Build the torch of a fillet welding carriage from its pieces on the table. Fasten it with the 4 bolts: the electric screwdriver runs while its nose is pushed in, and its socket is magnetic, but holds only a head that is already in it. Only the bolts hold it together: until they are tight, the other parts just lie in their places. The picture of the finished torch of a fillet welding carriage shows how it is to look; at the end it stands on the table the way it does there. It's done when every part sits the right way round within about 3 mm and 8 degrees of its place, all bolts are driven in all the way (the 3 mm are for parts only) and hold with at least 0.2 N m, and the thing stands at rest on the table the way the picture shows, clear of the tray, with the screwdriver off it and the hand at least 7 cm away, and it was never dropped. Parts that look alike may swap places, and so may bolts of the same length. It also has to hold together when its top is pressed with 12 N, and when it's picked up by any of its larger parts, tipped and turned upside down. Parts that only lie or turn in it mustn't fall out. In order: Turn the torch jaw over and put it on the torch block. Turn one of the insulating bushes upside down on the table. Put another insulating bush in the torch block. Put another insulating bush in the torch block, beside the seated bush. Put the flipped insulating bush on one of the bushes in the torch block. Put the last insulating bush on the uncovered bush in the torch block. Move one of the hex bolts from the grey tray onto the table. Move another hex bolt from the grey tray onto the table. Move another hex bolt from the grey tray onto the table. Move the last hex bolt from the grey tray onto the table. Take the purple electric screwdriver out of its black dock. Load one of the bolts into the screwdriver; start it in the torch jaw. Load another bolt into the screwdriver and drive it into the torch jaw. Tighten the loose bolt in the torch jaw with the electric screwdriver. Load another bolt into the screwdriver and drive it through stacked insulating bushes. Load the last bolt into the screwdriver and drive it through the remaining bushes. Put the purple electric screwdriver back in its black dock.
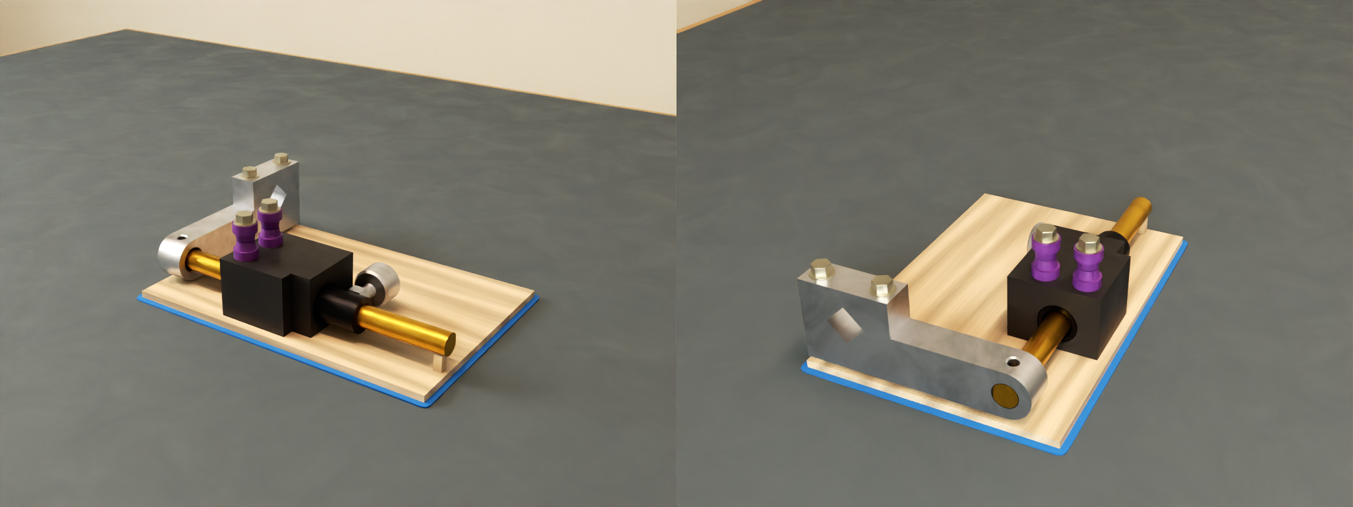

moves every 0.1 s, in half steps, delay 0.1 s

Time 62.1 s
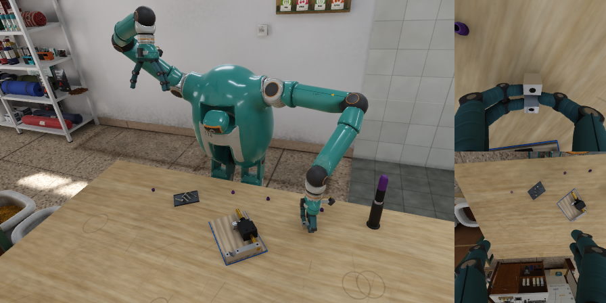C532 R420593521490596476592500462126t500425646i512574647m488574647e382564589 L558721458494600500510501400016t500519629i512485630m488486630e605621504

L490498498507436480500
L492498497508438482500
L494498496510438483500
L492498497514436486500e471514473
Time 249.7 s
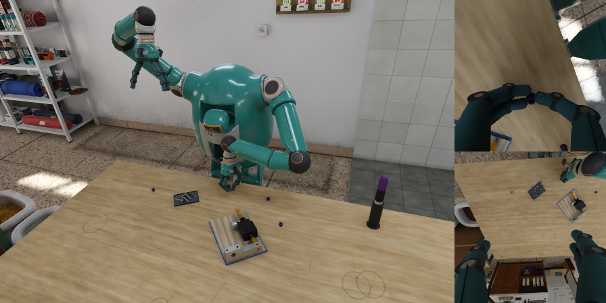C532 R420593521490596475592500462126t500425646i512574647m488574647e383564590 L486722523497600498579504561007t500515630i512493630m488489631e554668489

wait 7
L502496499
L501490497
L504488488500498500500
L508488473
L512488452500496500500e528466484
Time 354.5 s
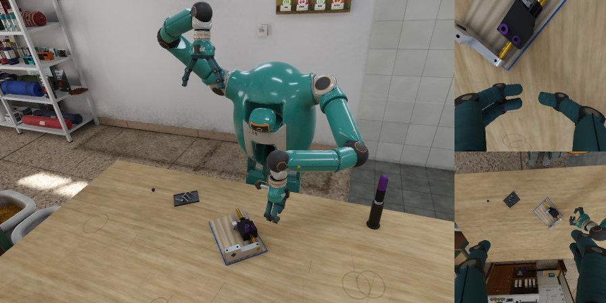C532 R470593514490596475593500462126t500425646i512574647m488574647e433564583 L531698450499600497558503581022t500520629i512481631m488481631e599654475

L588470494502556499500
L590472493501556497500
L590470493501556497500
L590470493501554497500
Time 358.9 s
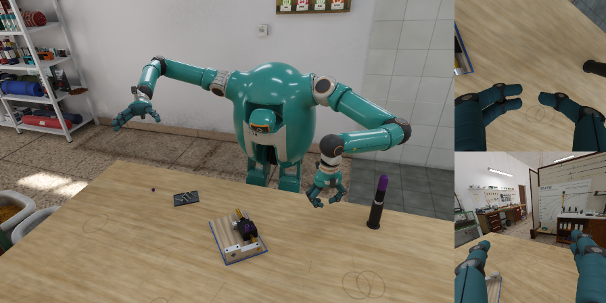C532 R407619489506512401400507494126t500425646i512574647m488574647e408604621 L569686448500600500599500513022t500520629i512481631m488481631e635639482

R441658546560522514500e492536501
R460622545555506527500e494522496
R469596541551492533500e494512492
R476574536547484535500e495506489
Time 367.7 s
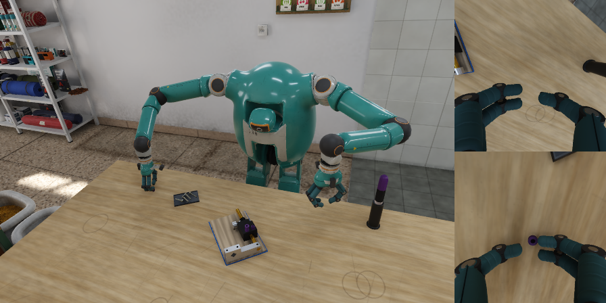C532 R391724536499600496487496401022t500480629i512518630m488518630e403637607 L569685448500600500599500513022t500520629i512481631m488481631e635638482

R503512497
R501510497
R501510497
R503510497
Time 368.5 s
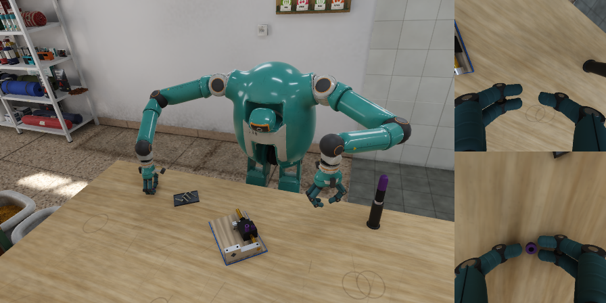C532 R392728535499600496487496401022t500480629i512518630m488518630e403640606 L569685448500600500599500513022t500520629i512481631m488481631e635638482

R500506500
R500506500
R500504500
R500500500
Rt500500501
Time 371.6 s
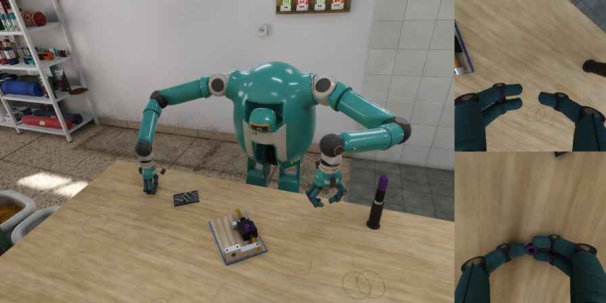C532 R392728535499600496487496401008t500486630i512510630m488511631e403640606 L569685448500600500599500513022t500520629i512481631m488481631e635638482

Rt500501499i500500499m500498499
Rt500504499i500500499m500496499
hold
hold
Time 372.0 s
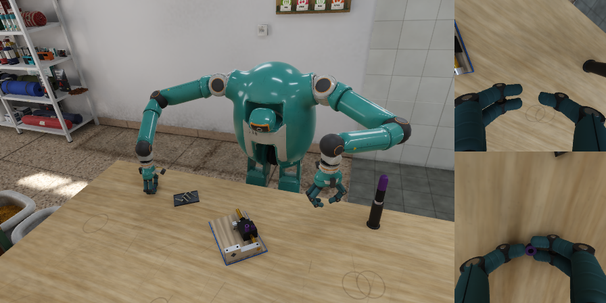C532 R392729535499600496487496401007t500486629i512509630m488511631e403641606 L569685448500600500599500513022t500520629i512481631m488481631e635638482

hold
hold
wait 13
Rm500497498
hold
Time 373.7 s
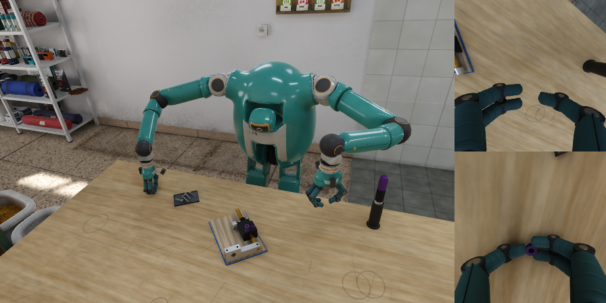C532 R392729535499600496487496401007t500486629i512509630m488511631e403640606 L569685448500600500599500513022t500520629i512481631m488481631e635638482

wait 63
Rt500502499
hold
hold
hold
hold
hold
hold
hold
hold
hold
R499494498
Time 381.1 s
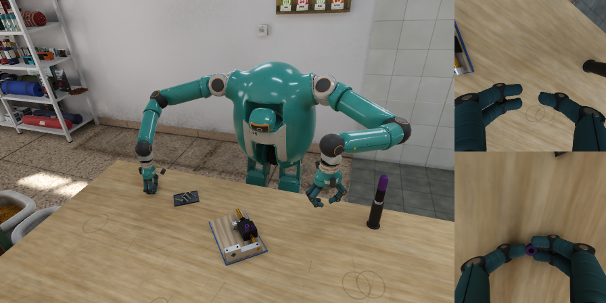C532 R392729535499600496487496401007t500486629i512509630m488511630e403641606 L569685448500600500599500513022t500520629i512481631m488481631e635638482

R499486498
R503478497500498500500i500499499
R512474493
R525476483499494498500
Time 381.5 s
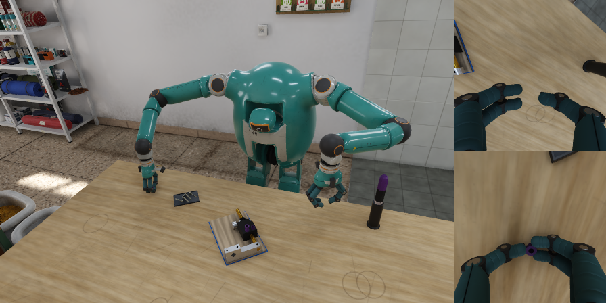C532 R392725535499600496488496401007t500486629i512509630m488511630e403639606 L569685448500600500599500513022t500520629i512481631m488481631e635638482

R542484470499490498500i500499500
R557490459502488499500
R570490449502484499500
R577488445500482500500
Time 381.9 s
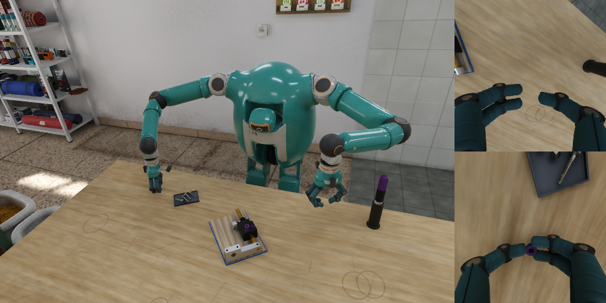C532 R403722527500600496496496400007t500486629i512509630m488511630e403640602 L569685448500600500599500513022t500520629i512481631m488481631e635638482

R577488445500484500500
R576486447500484500500
R577486446500482500500
R577486446500482500500
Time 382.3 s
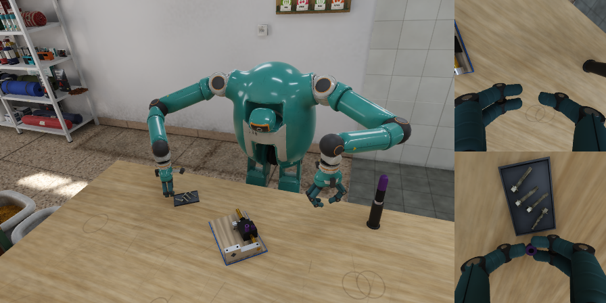C532 R422718514501600496511496401007t500486629i512509630m488511630e405648588 L569685448500600500599500513022t500520629i512481631m488481631e635638482

R577486445500482500500
R577488446500484500500
R577488446499484498500
R578488448499482498500
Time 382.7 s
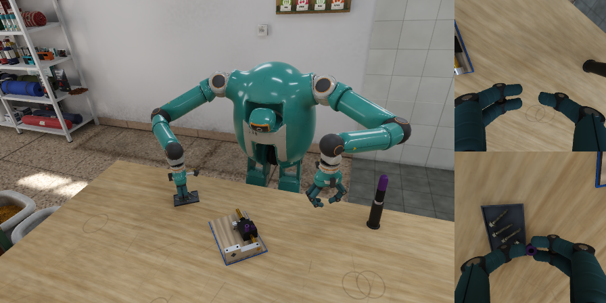C532 R437716503501600496522496402007t500486629i512509630m488511630e408652577 L569685448500600500599500513022t500520629i512481631m488481631e635638482

R576490449500482500500
R576492447500484500500
R575488445500484500500
R576488447500482500500
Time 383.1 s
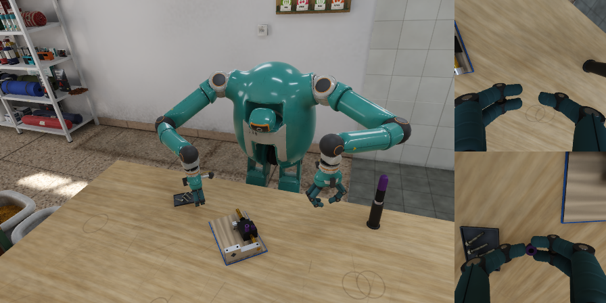C532 R456713490502600497536496407007t500486629i512509630m488511630e418656557 L569685448500600500599500513022t500520629i512481631m488481631e635638482

R577488446498482501500e545496430
R577490446498482501500
R577490445499484498500
R577490445499484498500
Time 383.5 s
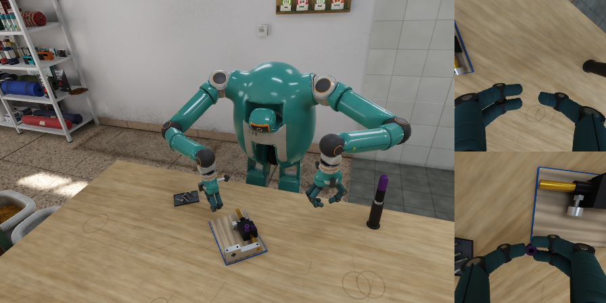C532 R473711478502600497548496412007t500486629i512509630m488511630e429655542 L569685448500600500599500513022t500520629i512481631m488481631e635638482

R579490444500482500500
R576488443498482501500
R575486445498484501500
R574486448500484500500
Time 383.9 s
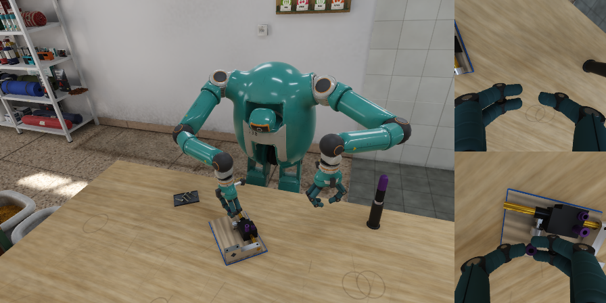C532 R488709467503600497558496419007t500486629i512509630m488511630e441653532 L569685448500600500599500513022t500520629i512481631m488481631e635638482

R574488450500484500500
R566492455497486499500
R552500463497488499500
R533512476500492500500
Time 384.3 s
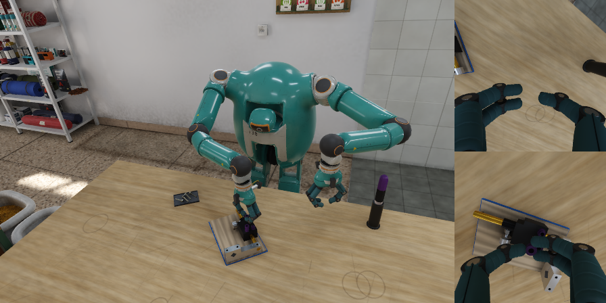C532 R504707456503600497568496427007t500486629i512509630m488511630e461648520 L569685448500600500599500513022t500520629i512481631m488481631e635638482

R518526486500496500500
R507530495
R501524497
R499514498
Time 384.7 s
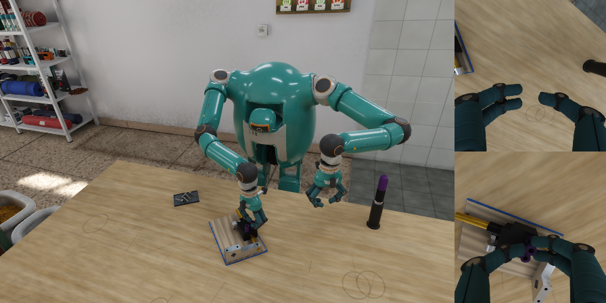C532 R506712454503600498569496428007t500486629i512509630m488511630e466650520 L569685448500600500599500513022t500520629i512481631m488481631e635638482

hold
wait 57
Rm500498499
hold
R499500503
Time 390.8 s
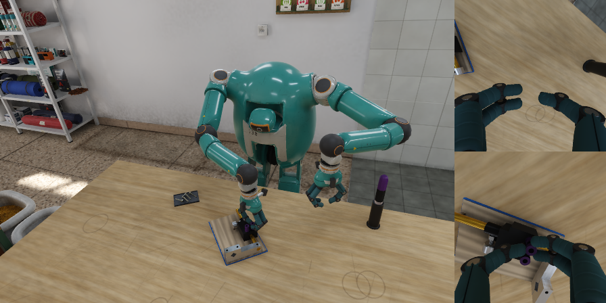C532 R506713454503600498569496428007t500486629i512509630m488511630e466650520 L569685448500600500599500513022t500520629i512481631m488481631e635638482

R500502504
hold
R500502500
hold
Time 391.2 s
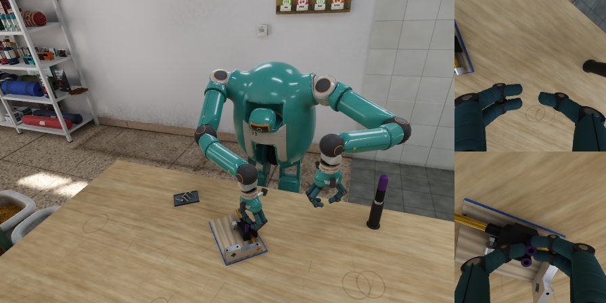C532 R506713455503600498569496428007t500486629i512509630m488511630e465651520 L569685448500600500599500513022t500520629i512481631m488481631e635638482

R500502500
R500502500
R500502500
R500502500
R500502500
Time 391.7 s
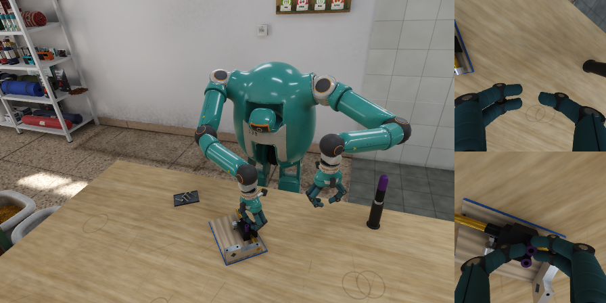C532 R506714455503600498569496428007t500486629i512509630m488511630e466651520 L569685448500600500599500513022t500520629i512481631m488481631e635638482

hold
hold
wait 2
Re509518507
hold
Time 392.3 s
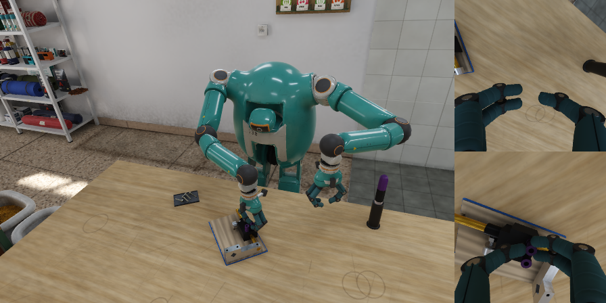C532 R506714455503600497569496428007t500486629i512509630m488511630e466652521 L569685448500600500599500513022t500520629i512481631m488481631e635638482

hold
hold
hold
Ri500498499
hold
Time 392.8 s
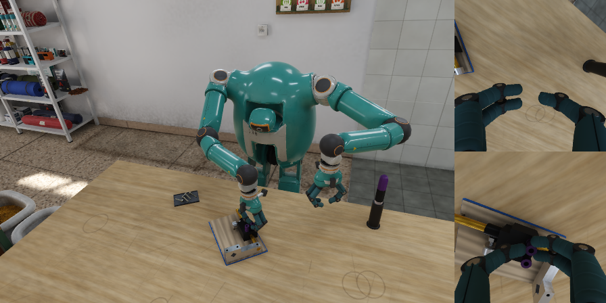C532 R506714455503600498569496428007t500486629i512509630m488511630e467653521 L569685448500600500599500513022t500520629i512481631m488481631e635638482

hold
Ri500499499m500497499
hold
hold
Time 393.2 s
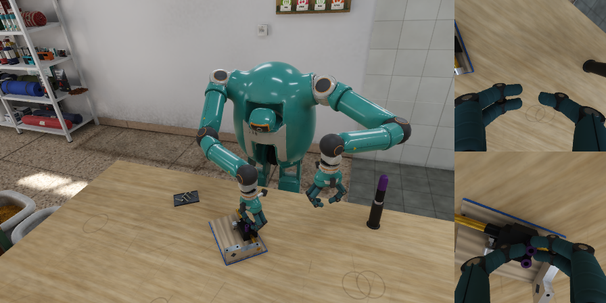C532 R506714455503600498569496428007t500486629i512508630m488511631e467653521 L569685448500600500599500513022t500520629i512481631m488481631e635638482

hold
hold
hold
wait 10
Ri500500501m500498499
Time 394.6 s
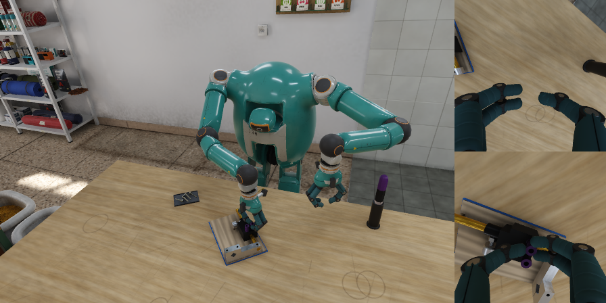C532 R506714455503600498569496428007t500486629i512508630m488511631e467653521 L569685448500600500599500513022t500520629i512481631m488481631e635638482

Rt500501500i500499500m500499500
Rt500499500i500501500m500501500
Rt500497500i500502499m500502500
Rt500496500i500504500m500504500
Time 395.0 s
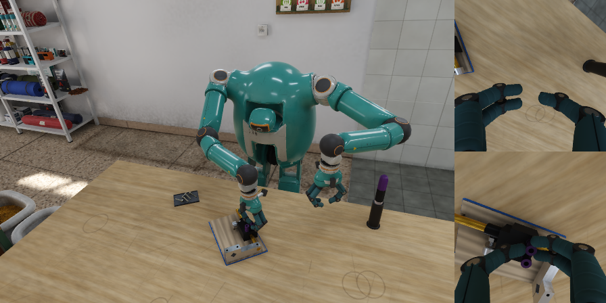C532 R506714455503600498569496428008t500485630i512509630m488512631e467653521 L569685448500600500599500513022t500520629i512481631m488481631e635638482

Rt500495500i500506500m500505500
Ri500508501m500506500
hold
hold
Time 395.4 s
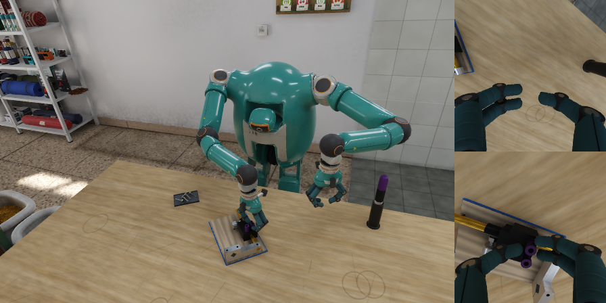C532 R506714455503600498569496428020t500480630i512517631m488518631e467653521 L569685448500600500599500513022t500520629i512481631m488481631e635638482

Ri500502500
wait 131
R500496500
R500486500
R496478502
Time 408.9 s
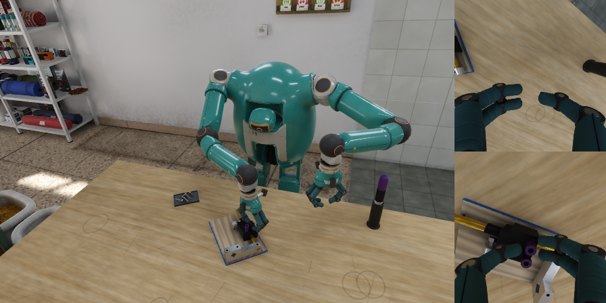C532 R506713455503600498569496428022t500480630i512519631m488519631e467653521 L569685448500600500599500513022t500520629i512481631m488481631e635638482

R492476506t500502500i500499500m500499500
R479482517500498500500t500503499m500498499
R465492530t500508496i500494497m500494497
R448500541t500512493i500490495m500490495
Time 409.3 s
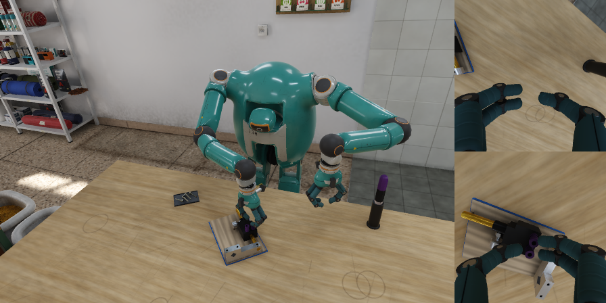C532 R504709456503600497569496428020t500481629i512518631m488518631e463652522 L569685448500600500599500513022t500520629i512481631m488481631e635638482

R437504552501498502500t500514492i500488494m500488494
R430504557503496501500t500509496i500492497m500491497
R429504559t500492506i500505504m500505504
R429506559503498501500
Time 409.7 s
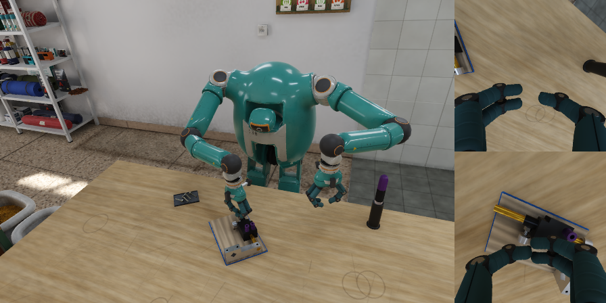C532 R491709467502600497571496429000t500495622i512507625m488507625e447657530 L569685448500600500599500513022t500520629i512481631m488481631e635638482

R431506559501498502500
R433506558501496502500
R432508561
R429508559503498501500
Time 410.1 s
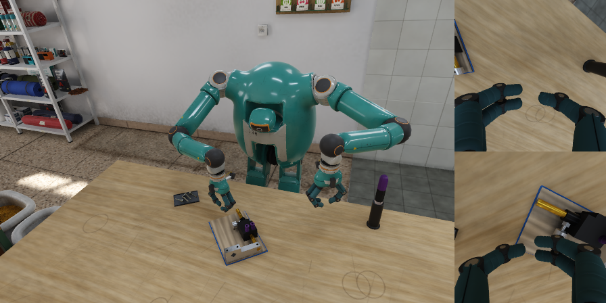C532 R476710480502600498572497431013t500484629i512514630m488514630e432659542 L569685448500600500599500513022t500520629i512481631m488481631e635638482

R429504558
R430502555502498499500e447484565
R430502555503496501500
R430504557
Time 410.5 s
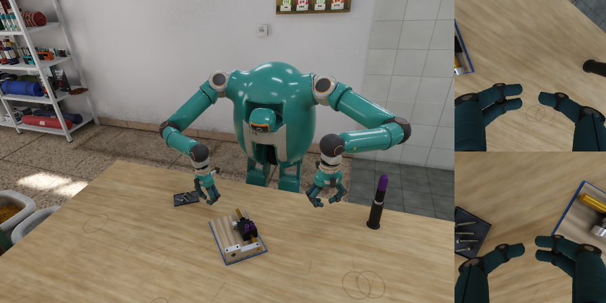C532 R460711493501600498573498432014t500484629i512515630m488515630e419658557 L569685448500600500599500513022t500520629i512481631m488481631e635638482

R430506557501498502500
R430506557500498500500
R430504557502496499500
R435504553
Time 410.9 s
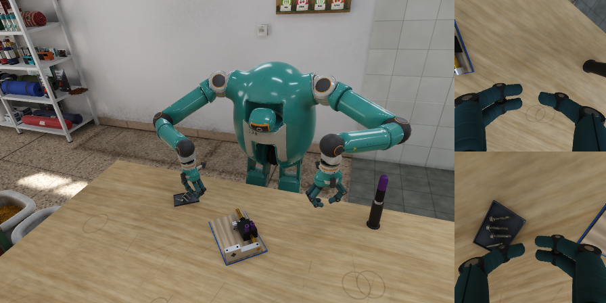C532 R444712506501600499575499433014t500484629i512515630m488515630e410654573 L569685448500600500599500513022t500520629i512481631m488481631e635638482

R445504544501498502500
R460508534
R474512521
R487516512
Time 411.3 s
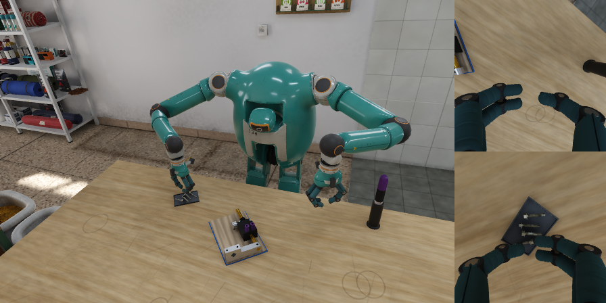C532 R432713516500600499576500435014t500484629i512515630m488515630e406649586 L569685448500600500599500513022t500520629i512481631m488481631e635638482

R495516504
R498512501
R500504500
hold
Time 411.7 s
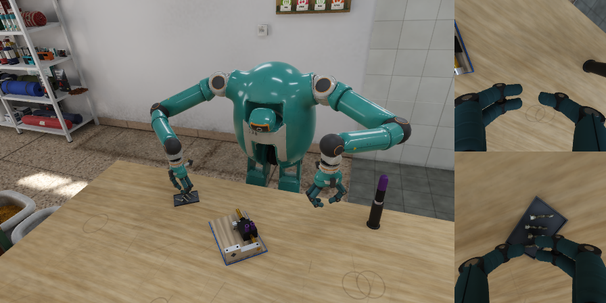C532 R431717517500600500576500435014t500484629i512515630m488515630e405650587 L569685448500600500599500513022t500520629i512481631m488481631e635638482

hold
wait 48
R506502504
R519504514500498500500
R528506525
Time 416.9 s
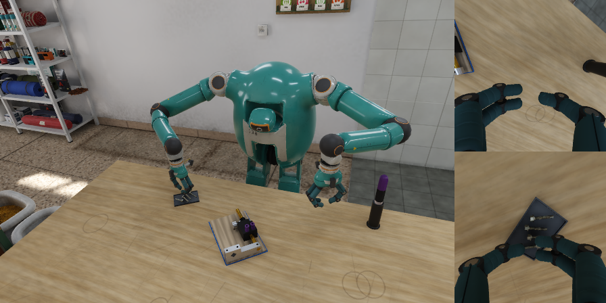C532 R432717518500600500576500435014t500484629i512515630m488515630e406650588 L569685448500600500599500513022t500520629i512481631m488481631e635638482

R532508530500498500500
R528514525
R514518514
R506520504
